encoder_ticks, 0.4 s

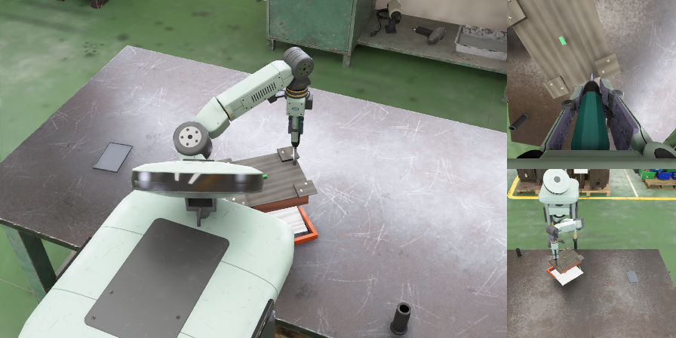R joints -44 116 76 77 66 108 -145, 760 8 317, -1 -1 -100, 96 27 -1, 27. Torso joints 616. Base. Camera -529 -409 1448, 67 29 -69, 39 -92 -1
1543,3368,2918,2922,2797,3274,400,27,616,0,0,2048

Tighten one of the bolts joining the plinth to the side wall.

1569,3324,2865,2909,2858,3329,944,0,615,0,0,2048
